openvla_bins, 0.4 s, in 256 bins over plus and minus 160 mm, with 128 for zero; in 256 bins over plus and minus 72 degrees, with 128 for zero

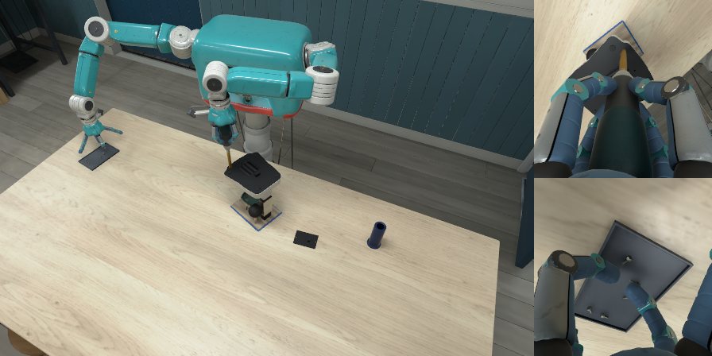R -735 -151 1566, 1 67 74, 63 57 -53, 12, tips 0 -13 111, 96 0 108, 0 12 111, -90 0 114. L -130 -127 1115, 4 68 73, -80 -42 43, 22, tips 0 17 123, 16 0 123, 0 -19 122, -18 0 122. Base. Camera 1079, -1 -67 -74

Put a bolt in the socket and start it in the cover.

128 128 128 128 128 128 25 128 128 128 128 128 128 128 128 128 128 128 128 129 127 128 128 128 128 15 128 128 128 128 128 128 128 128 127 128 128 128 128 128 128
